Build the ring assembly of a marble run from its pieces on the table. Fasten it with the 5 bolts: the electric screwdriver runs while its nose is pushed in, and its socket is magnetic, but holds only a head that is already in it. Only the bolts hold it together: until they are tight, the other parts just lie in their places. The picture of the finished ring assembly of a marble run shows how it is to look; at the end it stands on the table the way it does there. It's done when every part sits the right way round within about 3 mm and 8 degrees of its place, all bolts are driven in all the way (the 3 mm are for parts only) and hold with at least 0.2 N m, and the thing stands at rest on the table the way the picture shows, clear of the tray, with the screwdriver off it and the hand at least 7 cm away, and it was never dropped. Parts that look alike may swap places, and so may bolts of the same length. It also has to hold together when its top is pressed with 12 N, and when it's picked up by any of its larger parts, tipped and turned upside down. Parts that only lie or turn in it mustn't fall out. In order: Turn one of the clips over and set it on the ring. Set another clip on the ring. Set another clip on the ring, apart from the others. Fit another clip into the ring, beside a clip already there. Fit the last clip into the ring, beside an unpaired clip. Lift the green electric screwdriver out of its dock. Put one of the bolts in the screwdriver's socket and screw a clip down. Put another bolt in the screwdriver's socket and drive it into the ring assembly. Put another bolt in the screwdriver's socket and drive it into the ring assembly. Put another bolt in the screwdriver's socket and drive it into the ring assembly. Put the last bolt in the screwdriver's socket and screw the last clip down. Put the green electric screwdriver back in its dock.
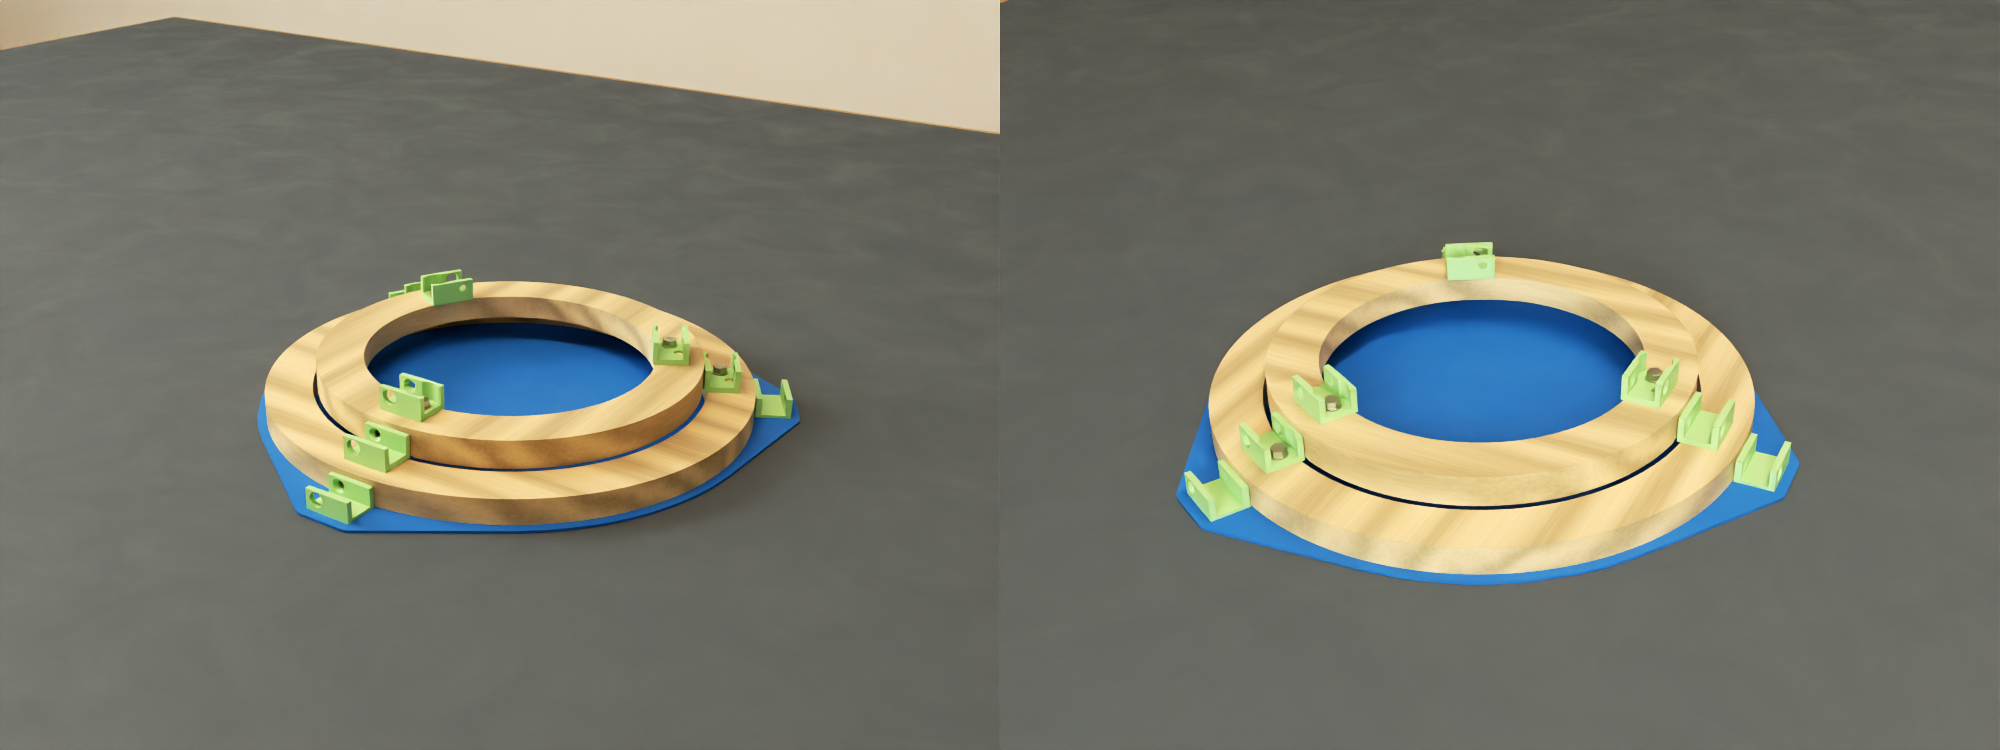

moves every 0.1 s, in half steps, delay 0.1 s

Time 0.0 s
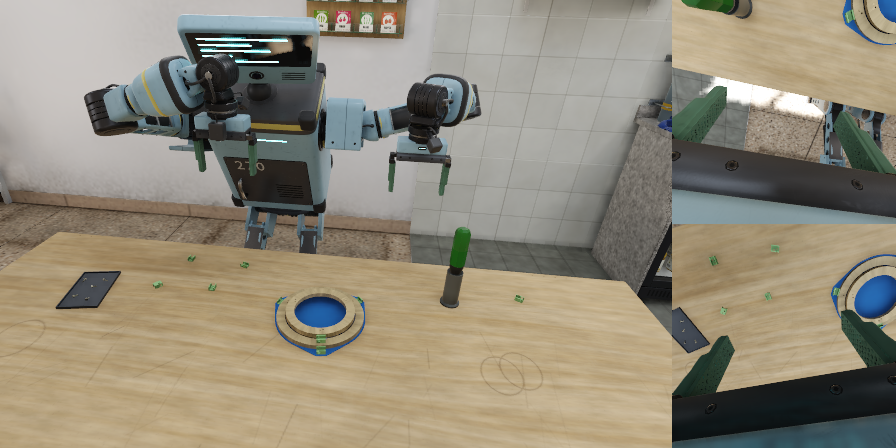C528 R439585469499600500599501488110e369557488 L551597474500600500401500512110e590556539

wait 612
B500504500
B500509500
B501514500
B501519500
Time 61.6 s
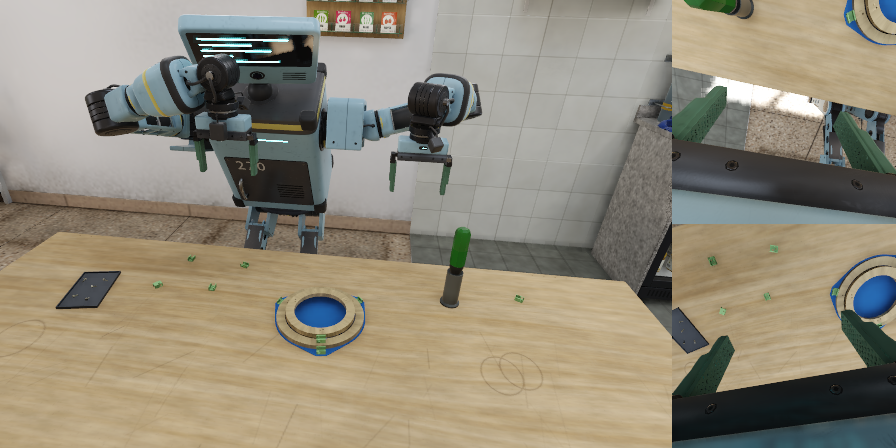C528 R441585469499600500599501488110e373557488 L553597474500600500401500512110e594556539

B501524500
B501527500
B502530501
B502533501
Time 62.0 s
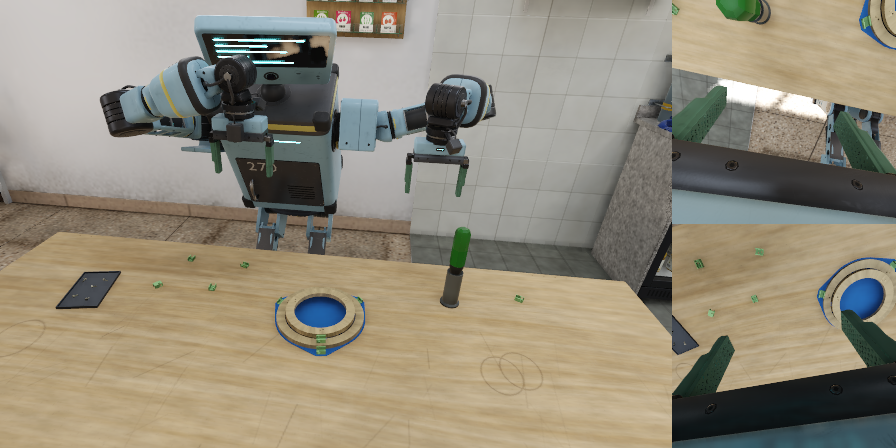C528 R452585467499600500599501488110e384557486 L564597472500600500401500512110e605556537

B502535500
B502536500
B502536500
B501535500
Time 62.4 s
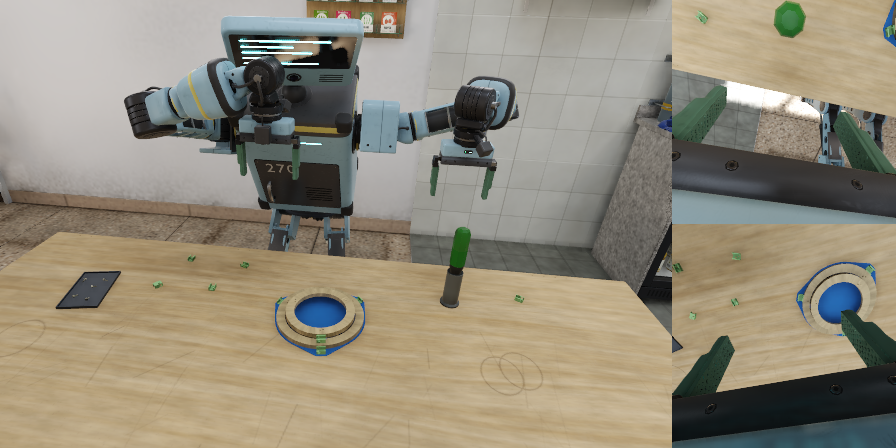C528 R468585464499600500599501488110e400557483 L580597469500600500401500512110e621556534

B501533500
B502530501
B502527501
B501523500
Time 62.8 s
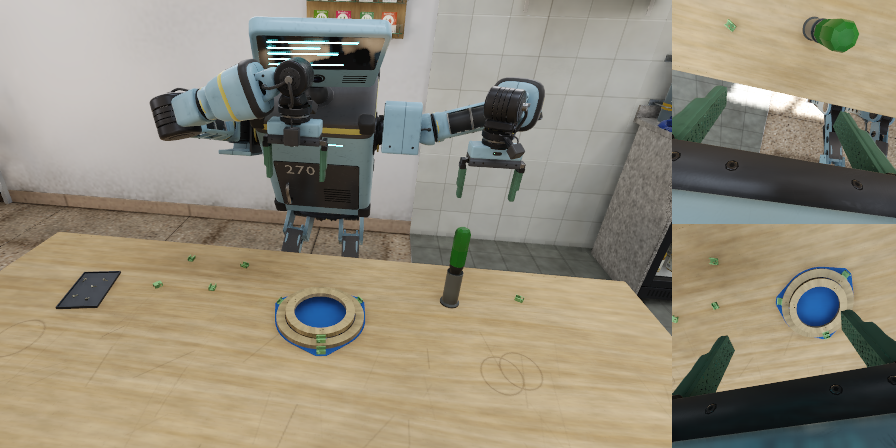C528 R482585462499600500599501488110e414557480 L594597467500600500401500512110e634556532

B501519500
B501514500
B500509500
hold
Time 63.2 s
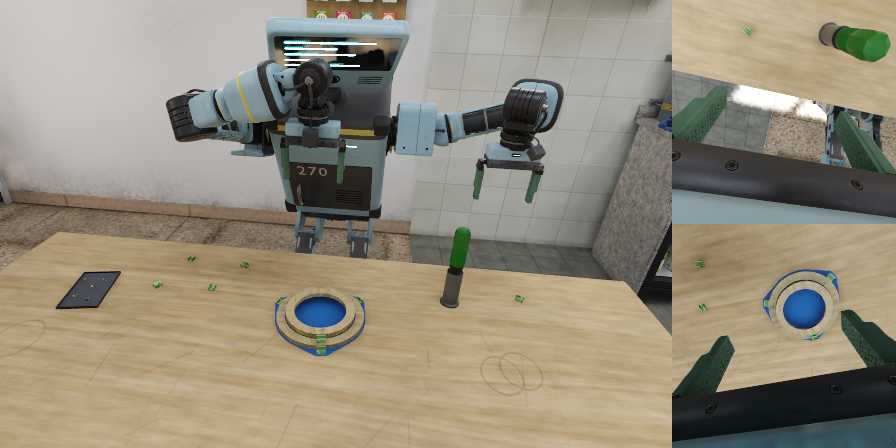C528 R490585460499600500599501488110e420556479 L602597466500600500401500512110e641556531

hold
hold
hold
hold
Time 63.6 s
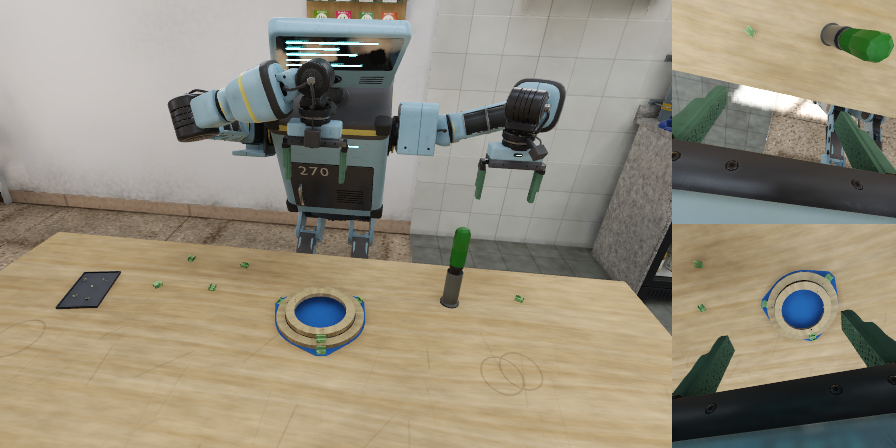C528 R490585460499600500599501488110e420557479 L602597466500600500401500512110e641556531

hold
hold
hold
hold
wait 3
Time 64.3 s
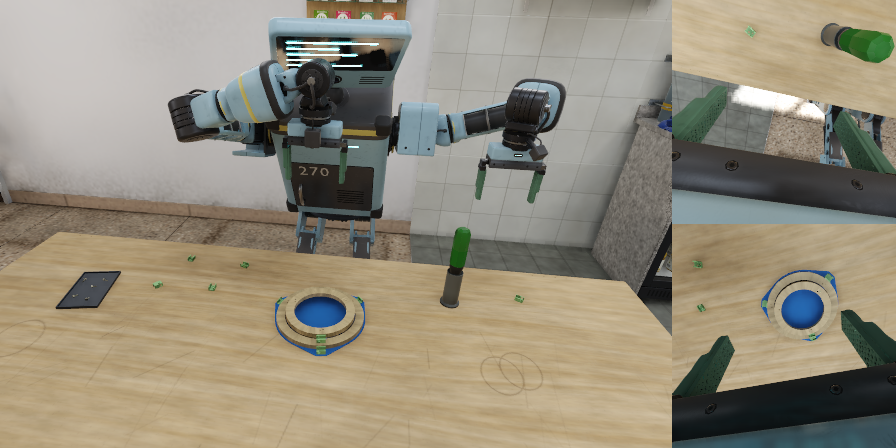C528 R490585460499600500599501488110e420557479 L602597466500600500401500512110e641556531

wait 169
L503500501
L507500500
L510500501e501504506
L510500501498500501500
L510500501e503506510
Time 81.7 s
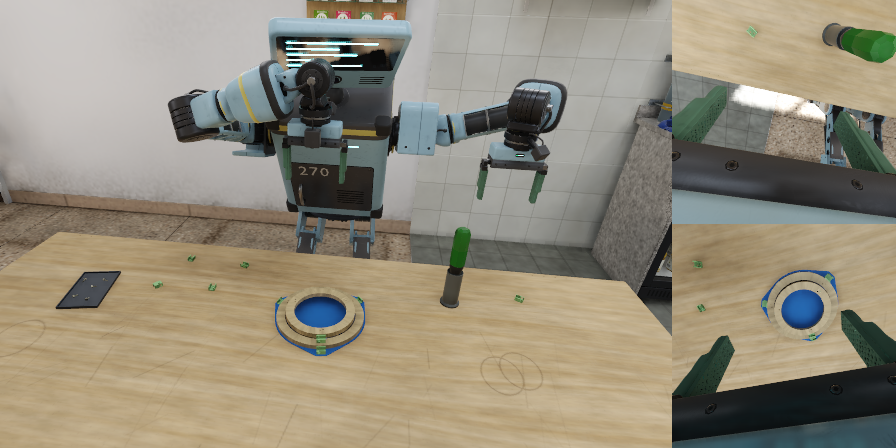C528 R490585460499600500599501488110e420557479 L604597466500600500401500512110e642558532

L513500502499500503500
L515500502
L517502501499500503500
L517504501499502503500
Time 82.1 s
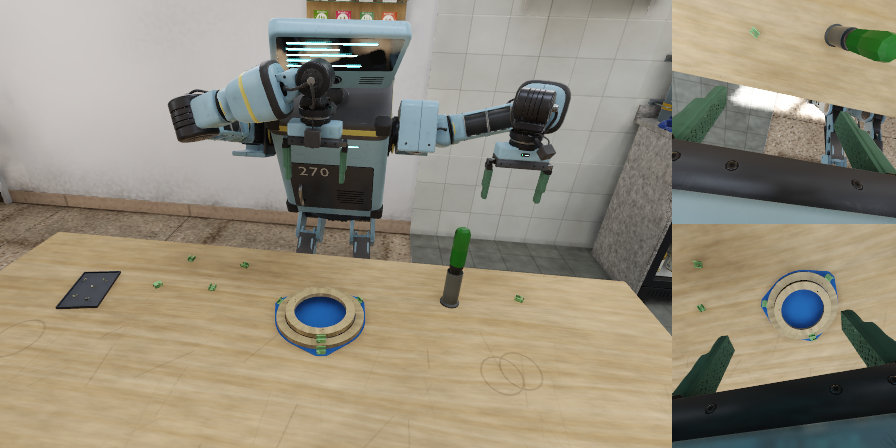C528 R490585460499600500599501488110e420557479 L607597466498600499401498512110e643561534

L517504501499502503500
L517504501499502503500e503512510
L517504501499502503500e504518507
L517506501499504503500e506520506
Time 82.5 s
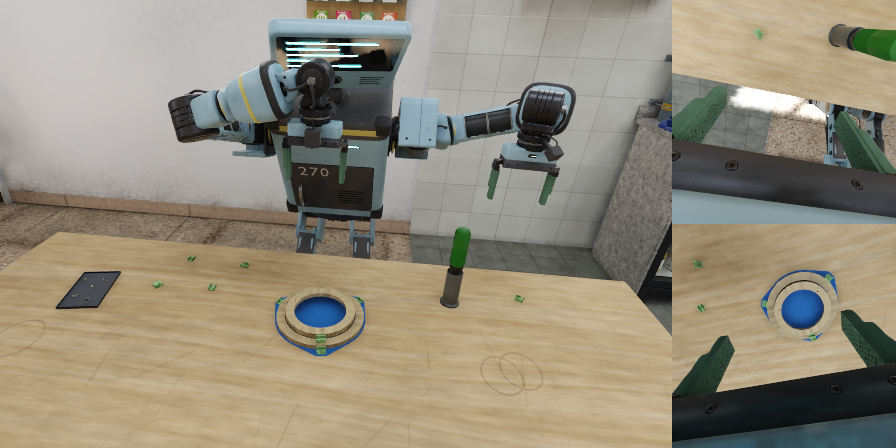C528 R490585460499600500599501488110e420557479 L610598467495600498401495514110e643564536

L516506500499504503500e505520504
L513506499499504503500e504522502
L513508499499506503500e504524502
L513508499498506504500e504522500
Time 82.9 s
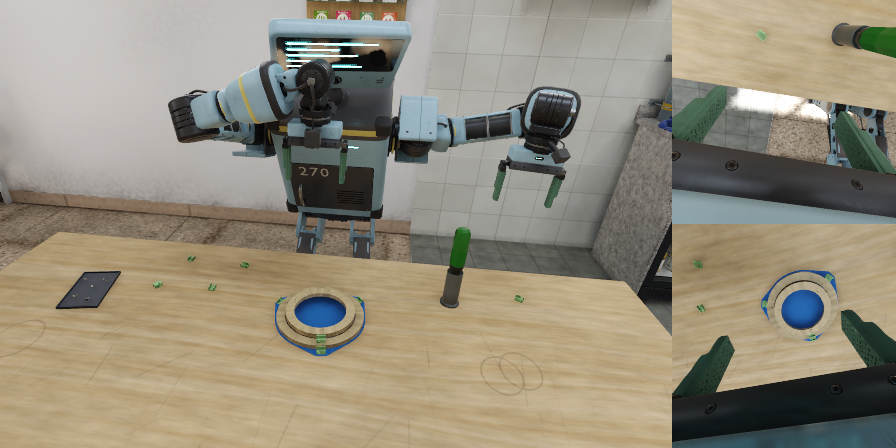C528 R490585460499600500599501488110e420557479 L614599467493600498402493517110e644568537

L512508497500506504500e503522498
L510508494500508504500e501520495
L509510495499510503500e502524492
L508504493498510501500
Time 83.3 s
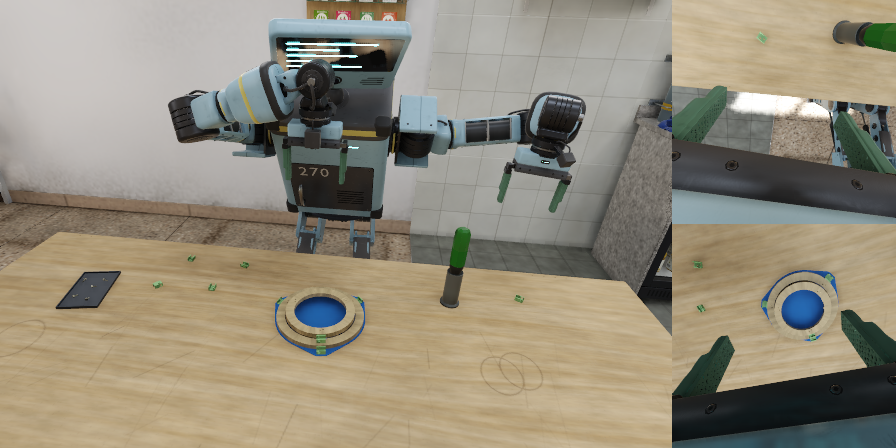C528 R490585460499600500599501488110e420557479 L616601466489599498403490523110e645573536

L507506491499510503500e501516490
L505508492501510502500
L504504491500510500500e501518486
L503504489500512500500
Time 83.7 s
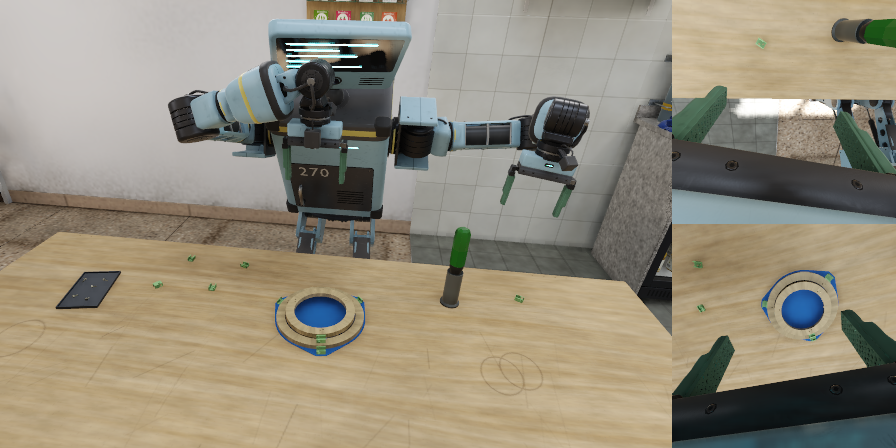C528 R490585460499600500599501488110e421557479 L618602464488599498405489530110e645577533

L503502489498512501500
L503500489499512498500
L503498489499512498500
L502498487499512498500
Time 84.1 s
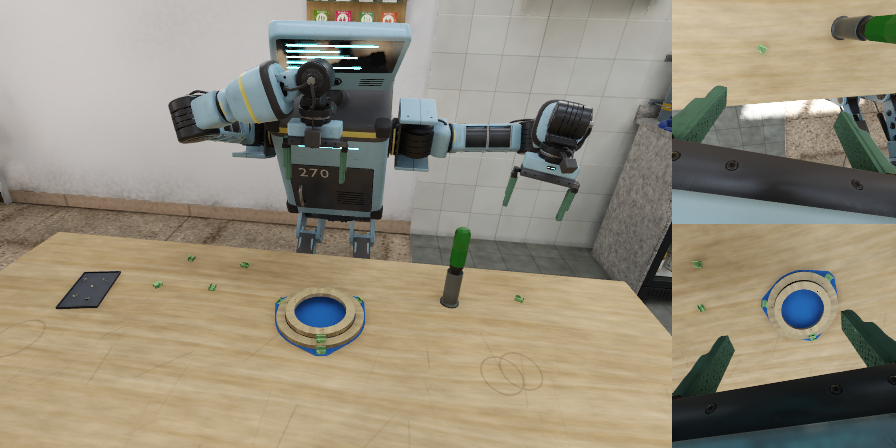C528 R490585460499600500599501488110e421557479 L618603462488599499409489539110e645578530

L503496489501512497500
L503494489500510496500
L504492488498510497500
L504492491500510496500
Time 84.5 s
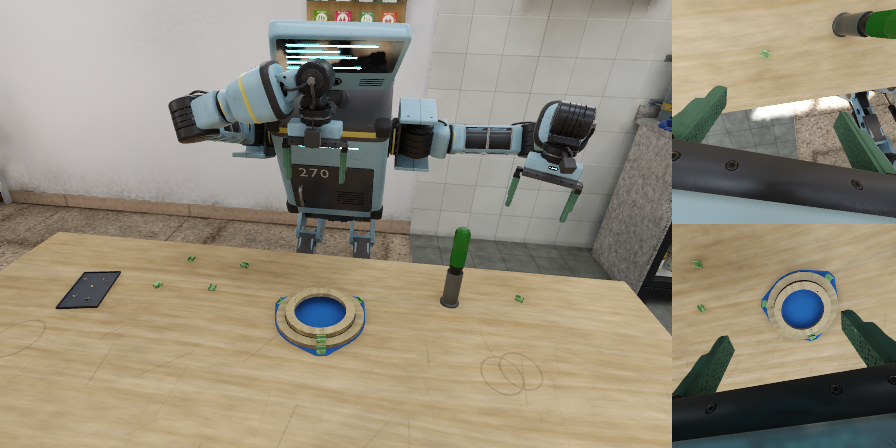C528 R490585460499600500599501488110e421557479 L619602459490599499412491547110e644579526

L505492492500508496500e498492489
L505492492500508496500
L505492492500508496500e498490492
L506492494500508496500
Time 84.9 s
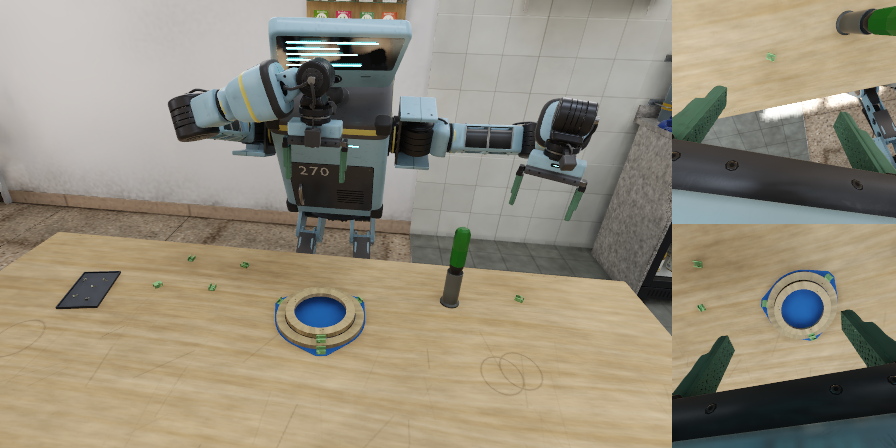C528 R490585460499600500599501488110e420556479 L620600457493600500416494553110e644578524

L506490494500508496500e499490494
Re502506499 L506490494500506496500
L507490496500504496500e498490497
Re502506499 L506492499500504496500
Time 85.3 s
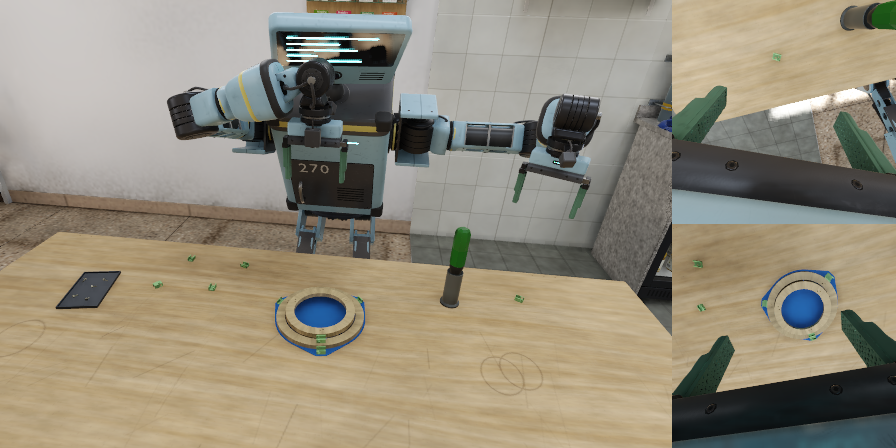C528 R490585460499600501599501488110e420556479 L621598456496600500418497557110e643577522

L506490499498504497500e499484503
Re502508499 L504498500502504496500
L505492497e498484501
Re502508499 L503498498502502499500
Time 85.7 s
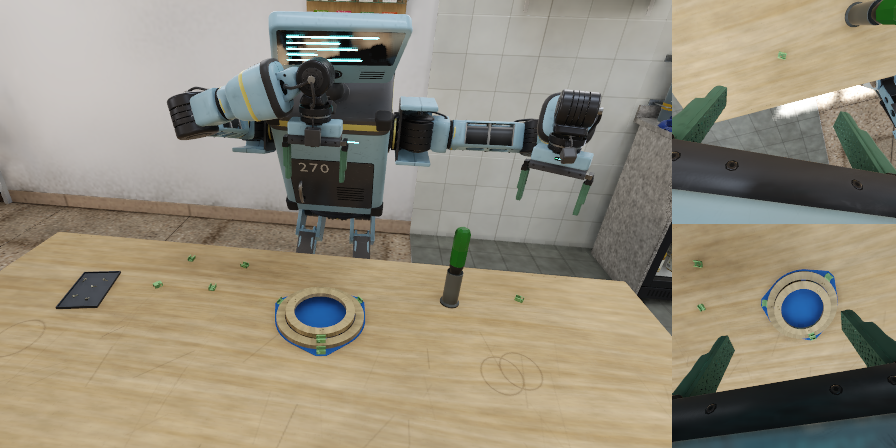C528 R490585461499600500599501488110e420556479 L622596456499600500420499560110e643575522

L502494499499502498500e499492503
hold
L500498500
hold
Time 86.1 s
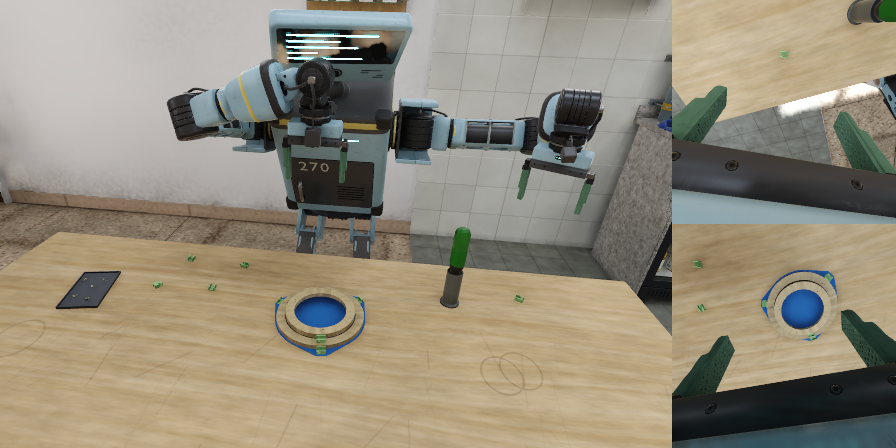C528 R490585460499600500599501488110e420556479 L623595455500600500420500560110e643574522

hold
hold
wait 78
R502502496497500499500
R507504491495500496500
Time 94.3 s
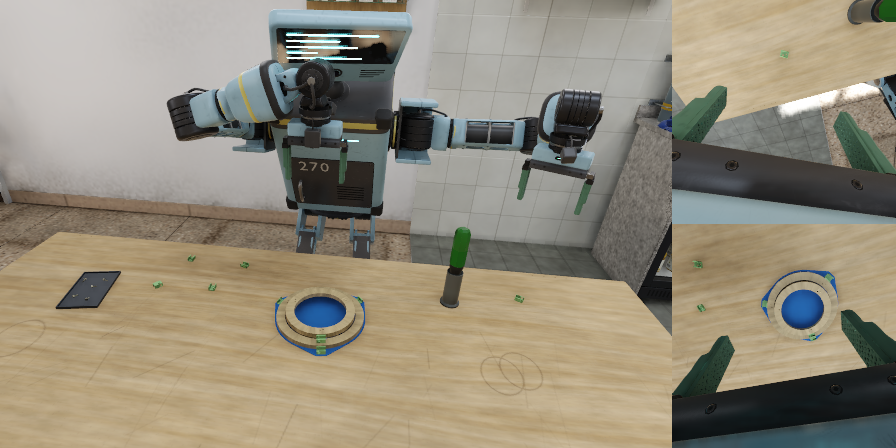C528 R490585460499600499599501488110e420556479 L623595455500600500420500560110e643574522

R510506485492500495500
R512506481489500493500
R516506476488498491500
R519506470484498489500e496502500
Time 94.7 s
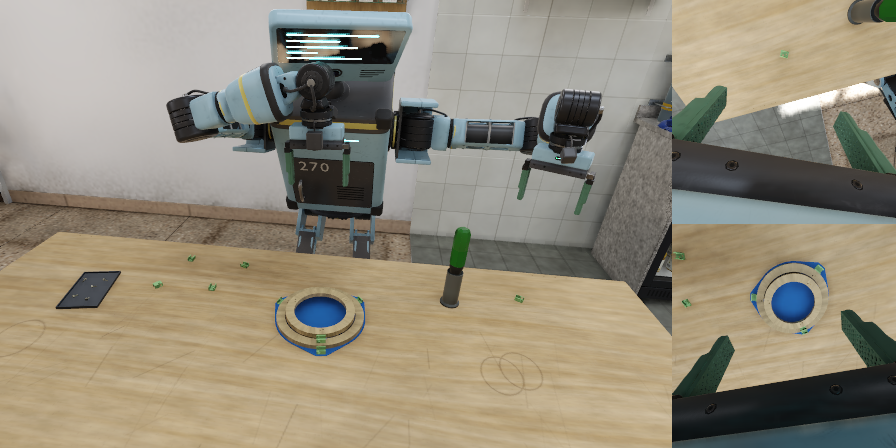C528 R493586456505600492599494489110e420557479 L623595455500600500420500560110e643574522

R524506462481498488500
R526504459477496486500
R529504455475496485500e493506500
R530500452472494484500
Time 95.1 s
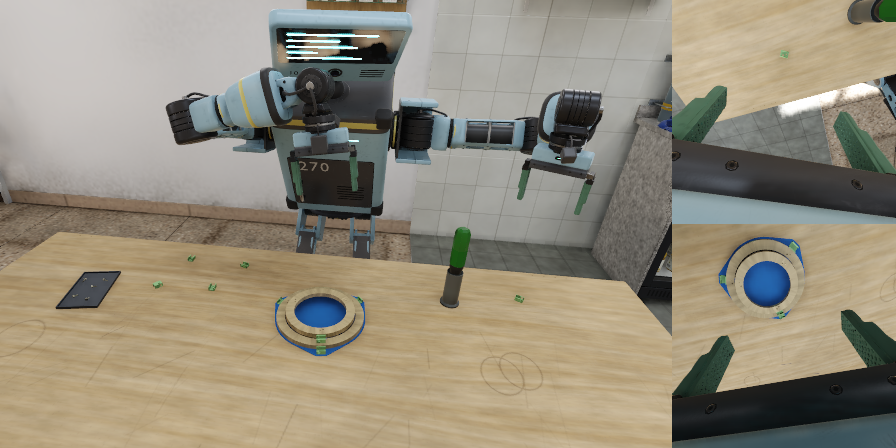C528 R499587447515596476598483493110e419558479 L623595455500600500420500560110e643573522

R533496450466492483500
R534492447464488482500e491510501
R535484446462486483500
R536476448459484482500e491508501
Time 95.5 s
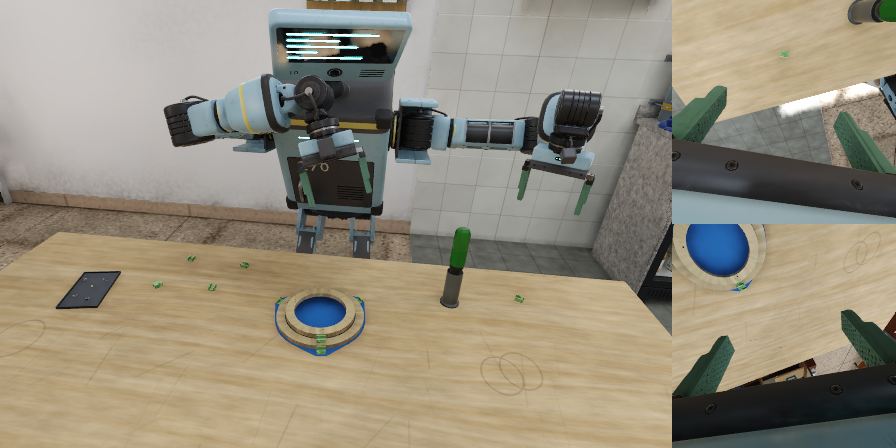C528 R506586435530584454595470508110e417561479 L623596455500600500420500560110e643575522

R540466450456482482500
R539464456453478484500e488510500
R540456462449474484500
R538448470445472486500e485510502
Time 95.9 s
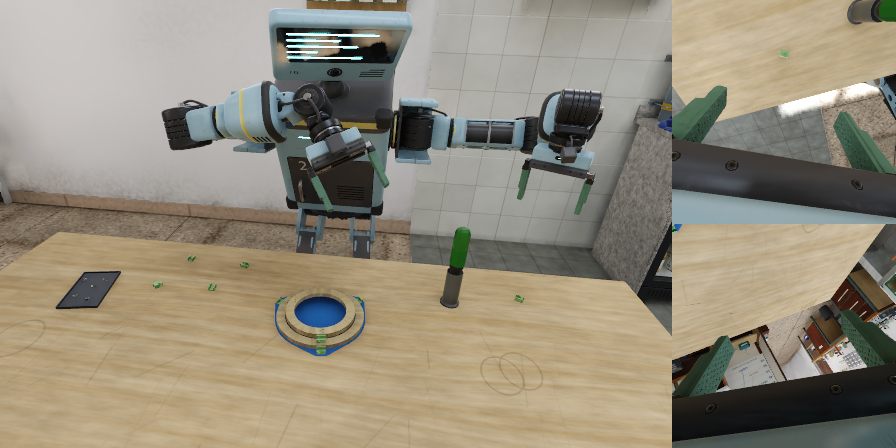C528 R515577425549559436587466536110e415562479 L623595455500600500420500560110e643573522

R534446479444472489500
R532434490441468491500e481508504
R525430499440466494500
R516430507436466499500e474508506
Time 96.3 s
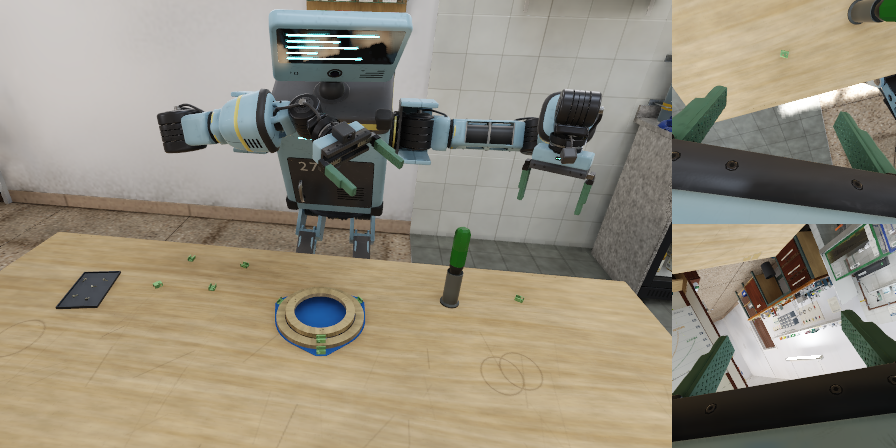C528 R522564423569525432573483567110e411565480 L623595455500600500420500560110e643574522

R509428518433468501500e471504510 Le501494502
R498432527430468504500
R487438533428470508500e463506515
R477450535426472512500
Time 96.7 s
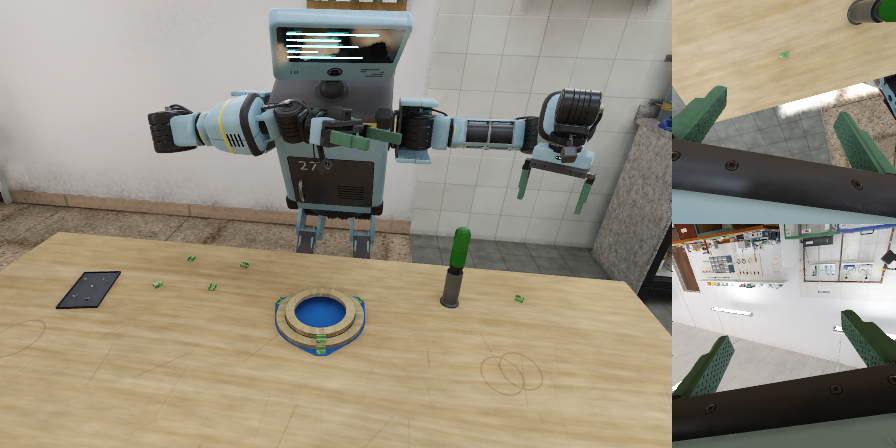C528 R522549428584494446554526580110e404565482 L623595455500600500420500560110e643573522

R468454540424474517500
R462470541425476522500
R455482546422476526500
R451498546424478529500e455504527
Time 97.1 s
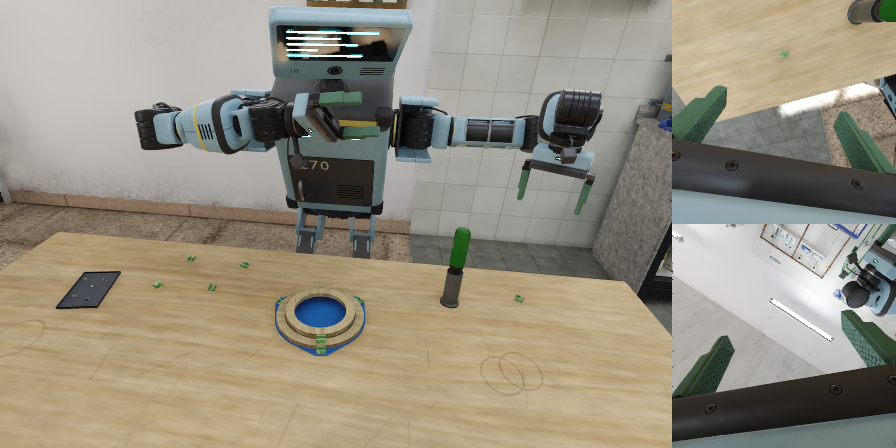C528 R514542437594484471531576558110e394565487 L623595455500600500420500560110e643573522

R446514542425480531500 Le498506497
R443532537430482535500
R434538535430480539500
R430562528437480542500e461504533
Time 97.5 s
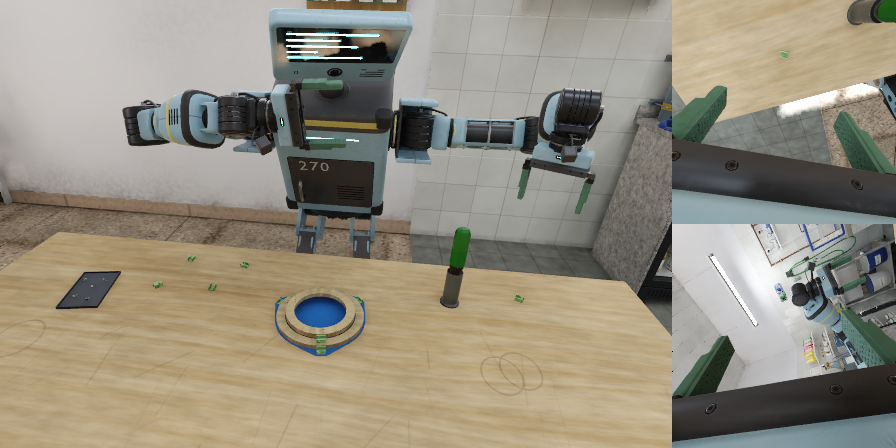C528 R501548446600500491501600509110e384565494 L623595455500600500420500560110e643574522

R423566520441482545500 Le500500500
R417572513445484549500e464502533
R408572511450482549500
R402586503458484551500
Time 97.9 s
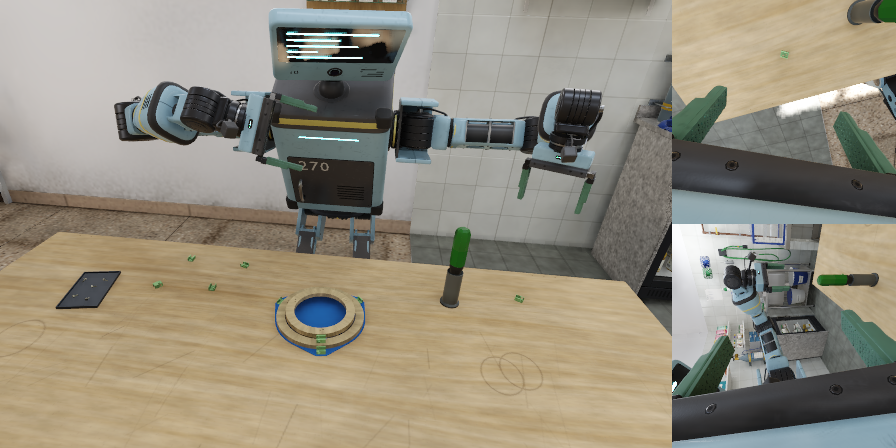C528 R482563450594533497468588465110e376566502 L623595455500600500420500560110e643574522

R395576500464484552500e471500534
R386574501469484553500
R383568500475486552500e476504533
R382560501479488550500 Le500498500
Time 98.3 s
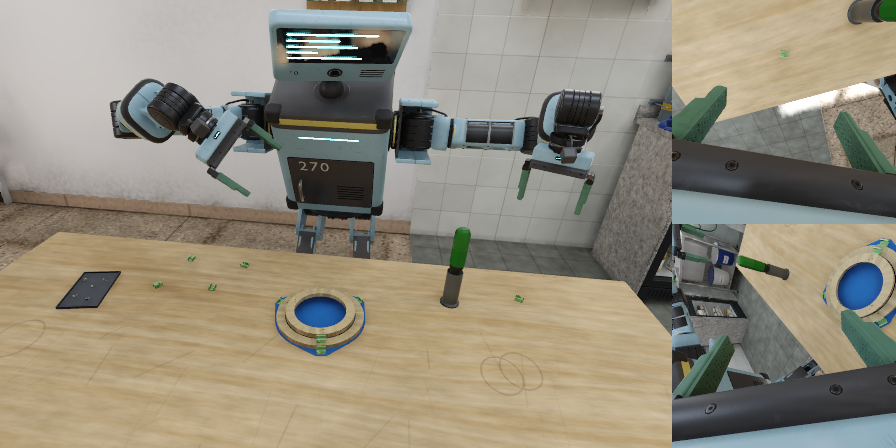C528 R458579450575566495445559441110e370566510 L623595455500600500420500560110e643574522

R378554503483490550500e477504532
R381542508488490547500
R383544511494492545500
R387532514497494541500
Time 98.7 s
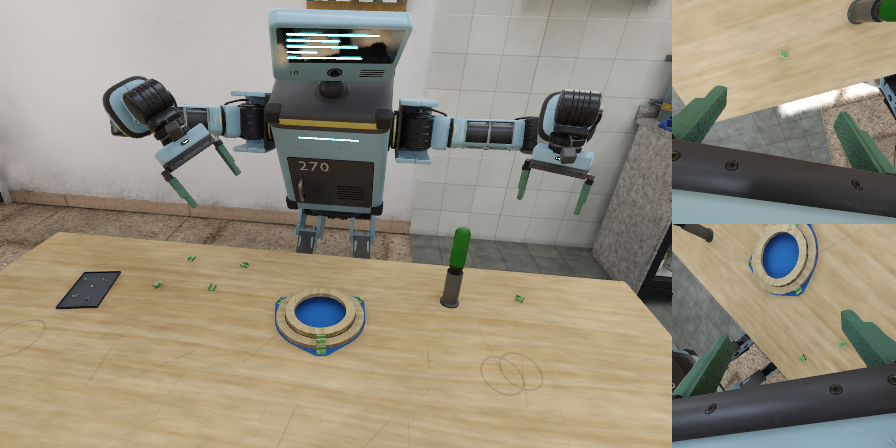C528 R431590451548587492434530431110e365566518 L623595455500600500420500560110e643574522

R394524517499496538500e487506524
R402518519503496536500
R409514519505498532500
R419510520505500527500
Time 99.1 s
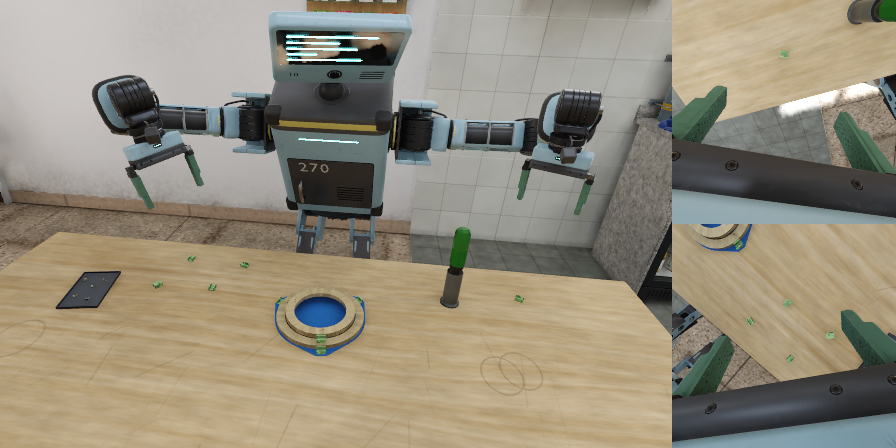C528 R408594455523597493430512429110e362567524 L623595455500600500420500560110e643574522

R429508522505500525500
R439504523506498522500
R447502520507500519500
R456502517506500515500
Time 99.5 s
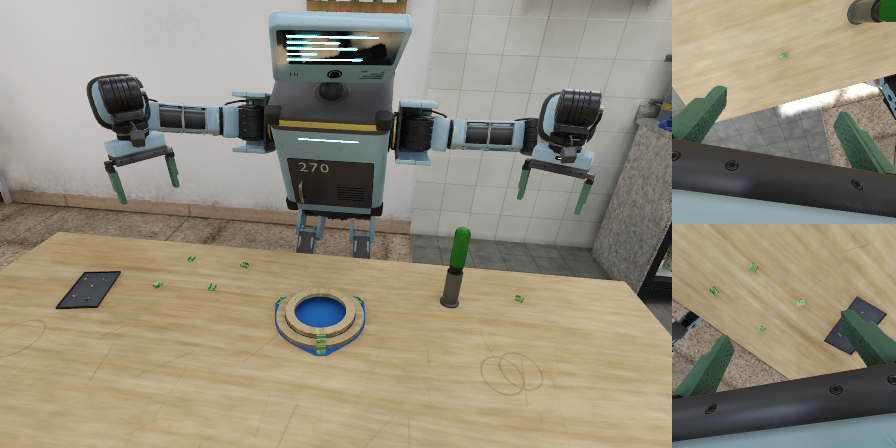C528 R394595460507600497429503429110e360567528 L623595455500600500420500560110e643574522

R466500513504500511500
R476500510502500508500
R487500505503500505500
R495500503
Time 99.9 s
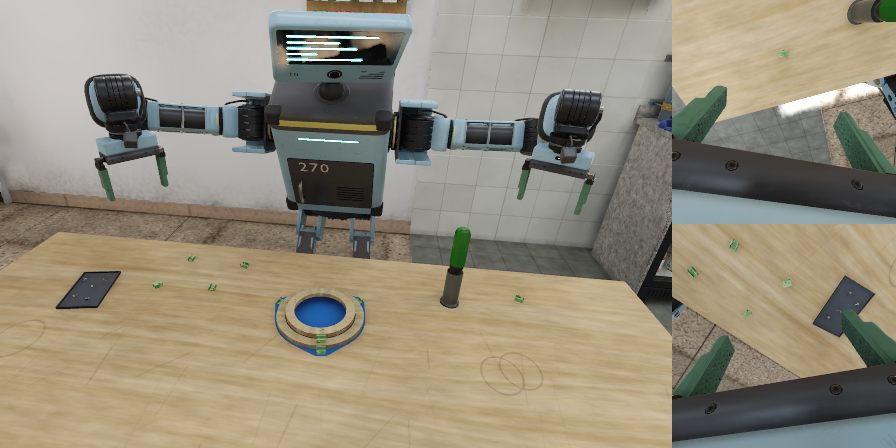C528 R388595462500600500429500429110e359567529 L623595455500600500420500560110e643574522

hold
hold
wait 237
R500500500500500500460
R500510500500500500460
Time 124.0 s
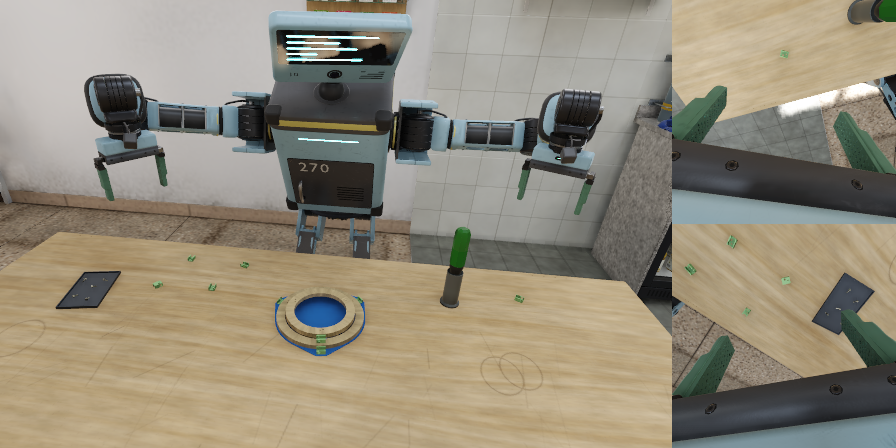C528 R388595462500600501429500429109e359567529 L623595455500600500420500560110e643574522

R500526500500500500460
R498550501500500500460
R498574501500502500460
R500590500500502500468
